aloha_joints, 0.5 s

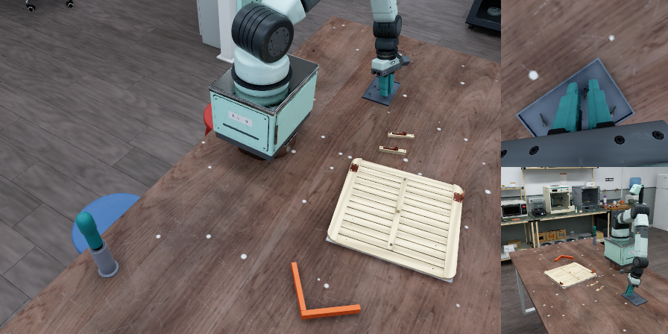R joints -74 61 -8 96 -21 26 -68, 244 406 29, 26 -12 -96, -38 -92 1, 14. Camera 485 -837 903, -37 57 -73, 84 54 0
[-1.296, 1.067, -0.148, 1.678, -0.373, 0.452, -1.185, 0.15]

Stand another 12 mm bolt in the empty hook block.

[-1.720, 1.232, -0.476, 1.599, -0.469, 0.672, -0.848, 0.25]
